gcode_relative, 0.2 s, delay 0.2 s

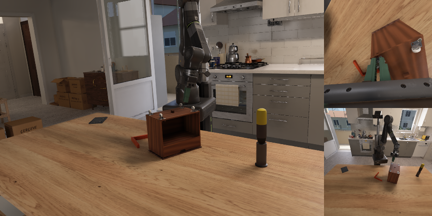R 367 117 221, 17 -17 -97, 81 59 4, 6. Base. Camera 1608 633 503, -86 -45 -23, -45 89 -7

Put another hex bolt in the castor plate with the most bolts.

G91 G1 X-0.1 Y0.2 Z-4.7 A0.0 B0.0 C0.0 S2.5
